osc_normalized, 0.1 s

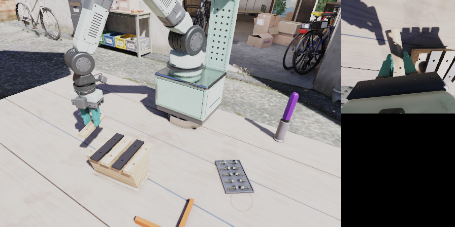R 422 -168 146, 0 0 -100, -33 94 0, 30. Camera 817 419 596, -72 -45 -53, -55 84 2

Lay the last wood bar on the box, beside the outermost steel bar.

[0.069, 0.104, 0.003, 0.000, 0.001, -0.064, 0.58]
